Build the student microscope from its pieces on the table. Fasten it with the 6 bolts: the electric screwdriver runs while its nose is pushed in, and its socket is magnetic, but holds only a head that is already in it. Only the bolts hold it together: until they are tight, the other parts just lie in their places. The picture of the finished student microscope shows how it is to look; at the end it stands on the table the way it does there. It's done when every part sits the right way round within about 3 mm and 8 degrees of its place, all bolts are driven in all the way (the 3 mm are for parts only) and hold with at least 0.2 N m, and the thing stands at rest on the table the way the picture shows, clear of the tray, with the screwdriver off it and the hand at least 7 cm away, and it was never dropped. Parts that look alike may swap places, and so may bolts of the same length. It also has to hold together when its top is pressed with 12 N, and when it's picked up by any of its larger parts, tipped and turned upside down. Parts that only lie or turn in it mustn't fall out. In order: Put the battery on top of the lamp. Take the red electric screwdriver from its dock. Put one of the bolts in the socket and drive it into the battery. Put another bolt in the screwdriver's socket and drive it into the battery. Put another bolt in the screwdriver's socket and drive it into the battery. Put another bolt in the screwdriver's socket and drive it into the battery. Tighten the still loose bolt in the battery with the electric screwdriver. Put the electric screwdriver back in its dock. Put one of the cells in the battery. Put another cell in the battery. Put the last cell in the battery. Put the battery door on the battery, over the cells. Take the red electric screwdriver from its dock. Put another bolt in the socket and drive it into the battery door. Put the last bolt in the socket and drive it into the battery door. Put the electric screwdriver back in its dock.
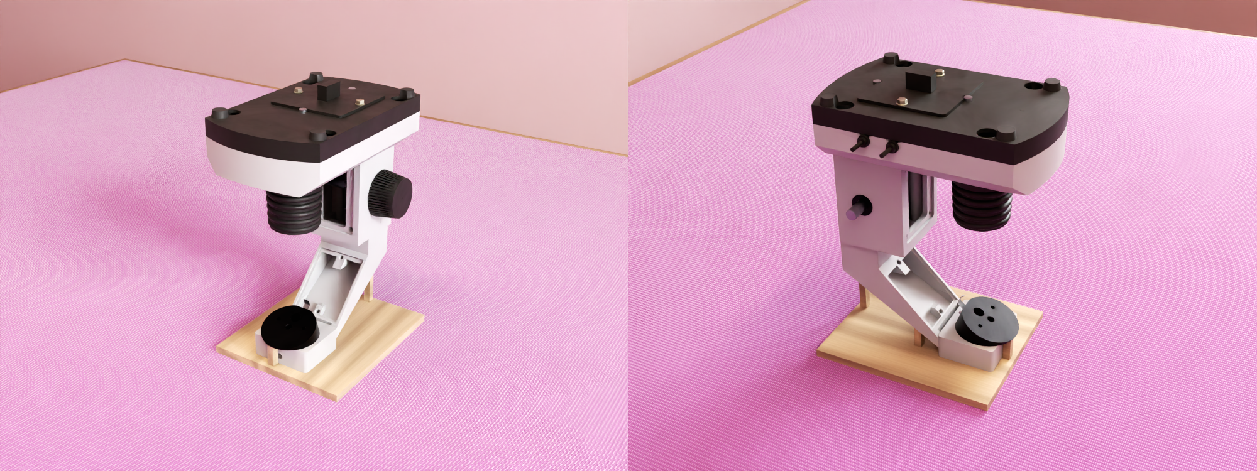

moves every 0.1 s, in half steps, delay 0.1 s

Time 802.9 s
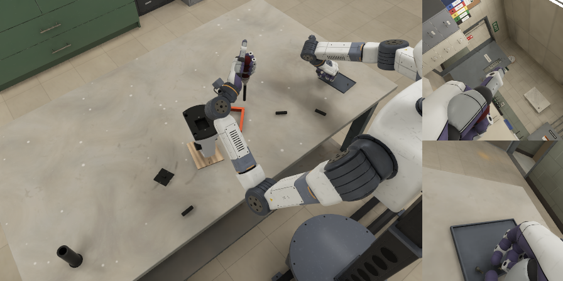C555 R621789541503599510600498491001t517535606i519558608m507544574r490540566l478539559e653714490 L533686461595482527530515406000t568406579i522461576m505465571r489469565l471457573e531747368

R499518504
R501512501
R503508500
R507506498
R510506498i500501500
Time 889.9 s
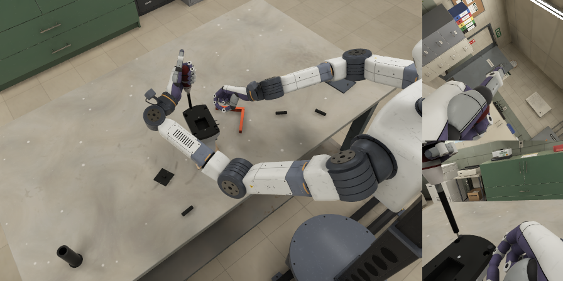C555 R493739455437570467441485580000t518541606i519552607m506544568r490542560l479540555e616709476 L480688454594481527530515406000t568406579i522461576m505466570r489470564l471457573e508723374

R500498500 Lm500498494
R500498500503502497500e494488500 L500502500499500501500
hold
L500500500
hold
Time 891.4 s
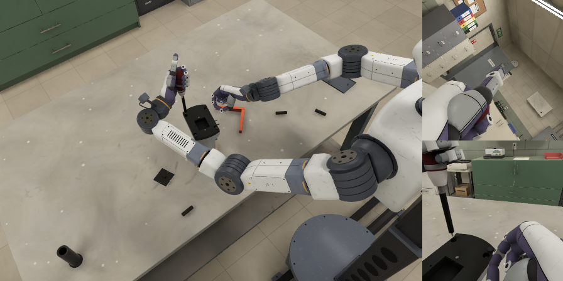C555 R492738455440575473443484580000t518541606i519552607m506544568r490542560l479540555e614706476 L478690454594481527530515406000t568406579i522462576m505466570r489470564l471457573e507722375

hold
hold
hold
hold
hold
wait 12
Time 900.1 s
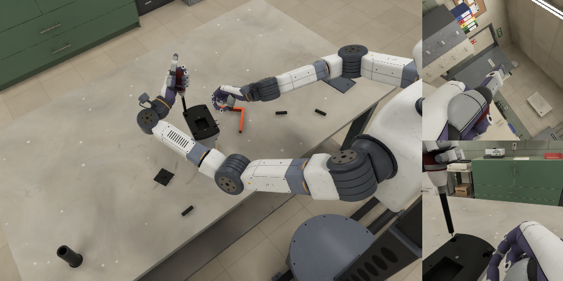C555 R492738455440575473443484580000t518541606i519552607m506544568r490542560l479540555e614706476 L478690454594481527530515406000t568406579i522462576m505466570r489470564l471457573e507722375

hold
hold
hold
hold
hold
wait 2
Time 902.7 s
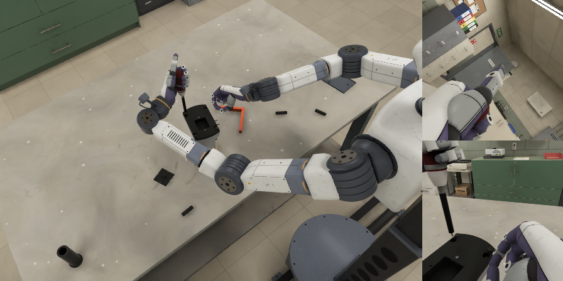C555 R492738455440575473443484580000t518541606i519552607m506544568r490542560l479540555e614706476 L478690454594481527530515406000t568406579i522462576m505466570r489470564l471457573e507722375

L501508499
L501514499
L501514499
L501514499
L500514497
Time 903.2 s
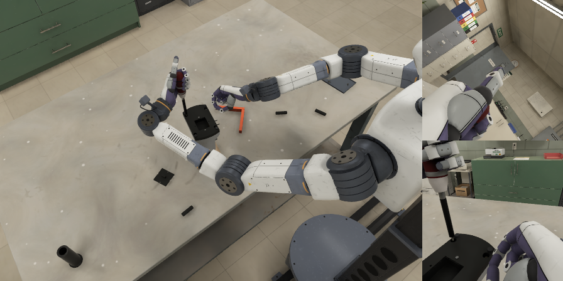C555 R492738455440575473443484580000t518541606i519552607m506544568r490542560l479540555e614706476 L478693453594481527530515406000t568406579i522462576m505466570r489470564l471457573e508723374

L500512497
L501508499
hold
L501502501
hold
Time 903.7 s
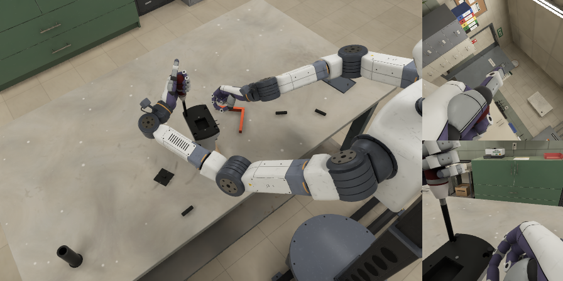C555 R492738455440575473443484580000t518541606i519552607m506544568r490542560l479540555e614706476 L478695453594481527530515406000t568406579i522462576m505466570r489470564l471457573e508723374

L500502500
hold
Lr499498495
L500500500
hold
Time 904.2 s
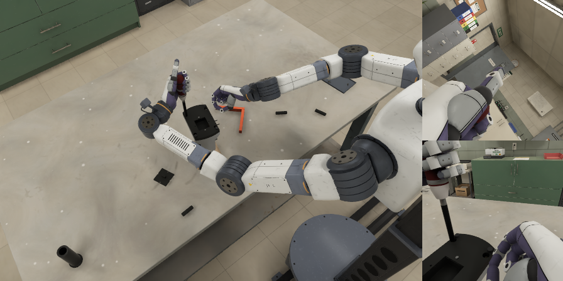C555 R492738455440575473443483580000t518541606i519552607m506544568r490542560l479540555e614706476 L478695453595481527530515406000t569406579i522462576m505466570r489470564l471457573e508723374

hold
hold
hold
hold
hold
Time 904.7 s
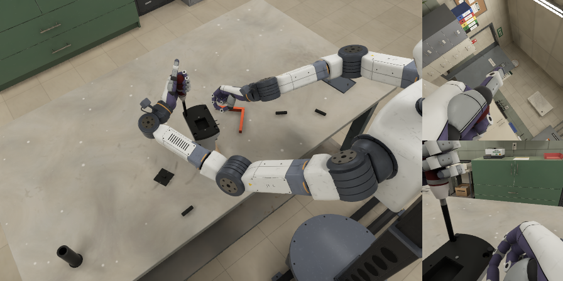C555 R492738455440575473443483580000t518541606i519552607m506544568r490542560l479540555e614706476 L478695453595481527530515406000t568406579i522462576m505466570r489470564l471457573e508723374

Le514506523
hold
hold
hold
hold
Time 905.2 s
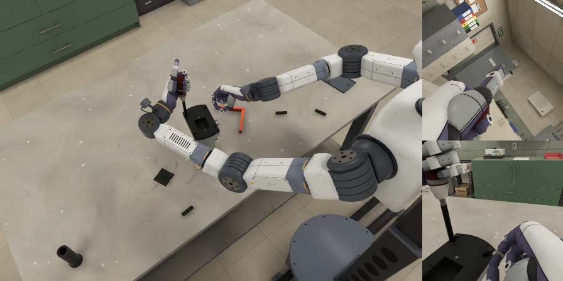C555 R492738455440575473443483580000t518541606i519552607m506544568r490542560l479540555e614706476 L478695453595482527530515406000t568406579i522462576m505466570r489470564l471457573e510724377

hold
hold
hold
hold
hold
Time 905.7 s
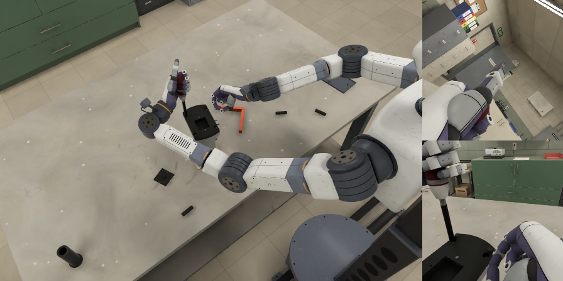C555 R492738455440575473443483580000t518541606i519552607m506544568r490542560l479540555e614706476 L478695453595482527530515406000t568406579i522462576m505466570r489470564l471457573e510724377

hold
hold
hold
hold
hold
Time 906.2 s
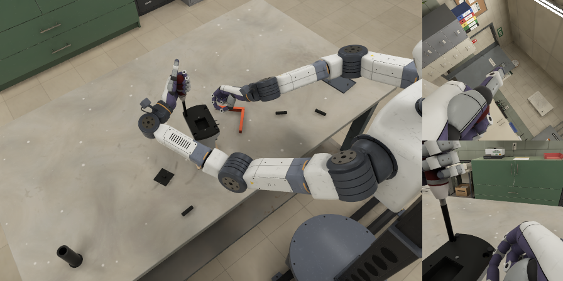C555 R492738455440575473443483580000t518541606i519552607m506544568r490542560l479540555e614706476 L478695453595482527530515406000t568406579i522462576m505466570r489470564l471457573e510724377

hold
hold
hold
hold
hold
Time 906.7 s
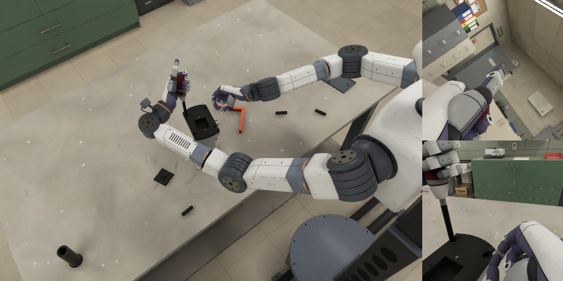C555 R492738455440575473443483580000t518541606i519552607m506544568r490542560l479540555e614706476 L478695453595482527530515406000t568406579i522462576m505466570r489470564l471457573e510724377

hold
hold
hold
hold
hold
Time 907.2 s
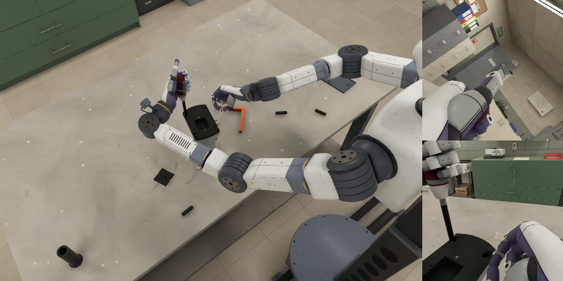C555 R492738455440575473443483580000t518541606i519552607m506544568r490542560l479540555e614706476 L478695453595482527530515406000t568406579i522462576m505466570r489470564l471457573e510724377

hold
L500498500
L500496500
hold
L501498501
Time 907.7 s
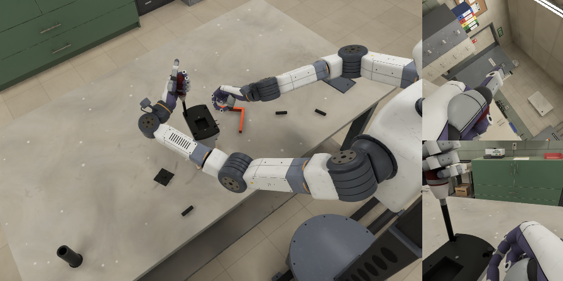C555 R492738455440575473443484580000t518541606i519552607m506544568r490542560l479540555e614706476 L478695453595481527530515406000t568406579i522462576m505466570r489470564l471457573e510724377

L502498504
L502500504
L499500504
hold
L497500500
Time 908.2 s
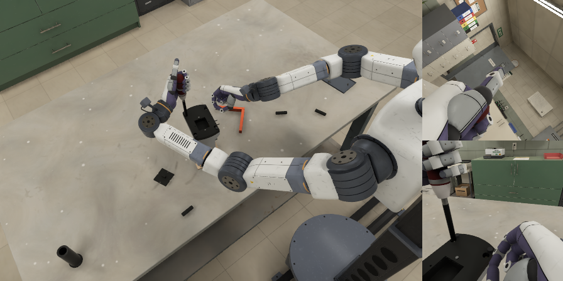C555 R492738455440575473443483580000t518541606i519552607m506544568r490542560l479540555e614706476 L478695454594481527530515406000t568406579i522462576m505466570r489470564l471457573e509723378

L498500496
hold
L501502496
hold
L503500500
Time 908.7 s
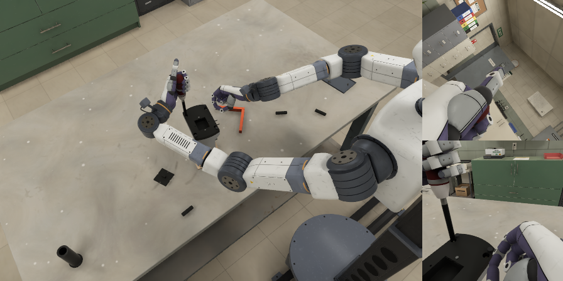C555 R492738455440575473443483580000t518541606i519552607m506544568r490542560l479540555e614706476 L478695453595482527530515406000t569406579i522462576m505466570r489470564l471457573e509723378

hold
L503500503
L500500503r500498495
L500498503
hold
L499498499
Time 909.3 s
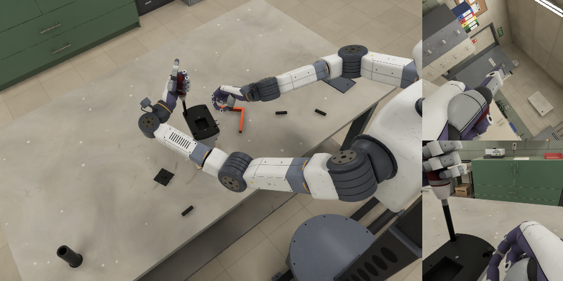C555 R492738455440575473443484580000t518541606i519552607m506544568r490542560l479540555e614706476 L478695454595481527530515406000t568406579i522462576m505466570r489470564l471457573e510723378

Lm501498494
hold
L500498497
L503500497
hold
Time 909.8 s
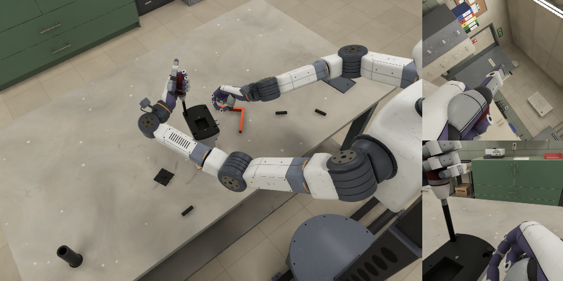C555 R492738455440575473443484580000t518541606i519552607m506544568r490542560l479540555e614706476 L478696453594481527530515406000t569406579i522462576m505466570r489470564l471457573e510723378

L503500500
hold
L499500501
hold
Lr500498495
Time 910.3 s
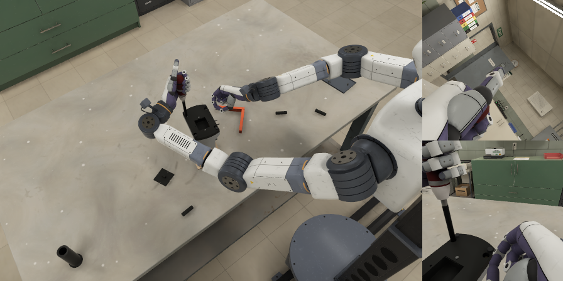C555 R492738455440575473443483580000t518541606i519552607m506544568r490542560l479540555e614706476 L478696454595481527530515406000t569406579i522462576m505466570r489470564l471457573e509723378

hold
hold
hold
Le516500528
hold
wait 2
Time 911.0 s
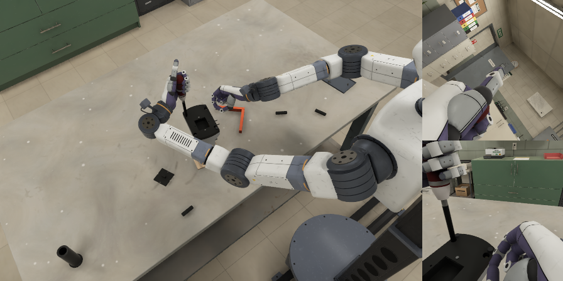C555 R492738455440575473443484580000t518541606i519552607m506544568r490542560l479540555e614706476 L478696454594481527530515406000t569406579i522462576m505466570r489470564l471457573e512723381

R501500499
hold
hold
hold
hold
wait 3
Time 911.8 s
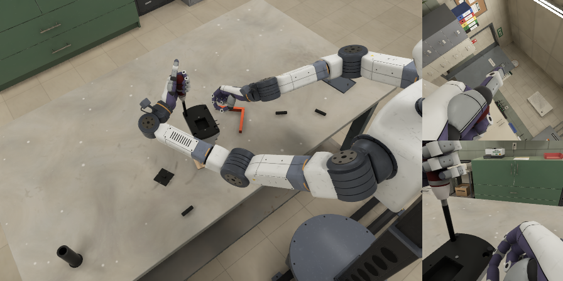C555 R492738455440575473443484580000t518541606i519552607m506544568r490542560l479540555e614706476 L478696454594481527530515406000t569406579i522462576m505466570r489470564l471457573e511723381

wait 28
L503500500
L503502500
L501504501
L500506500
L501506499
L503506500
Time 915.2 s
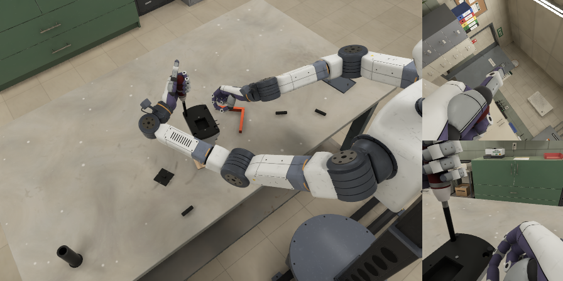C555 R493738455440575473443483580000t518541606i519552607m506544568r490542560l479540555e614706476 L478697454595481527530515406000t569406579i522462576m505466570r489470564l471457573e512724381

hold
L501508501
L499508501
L499510501
hold
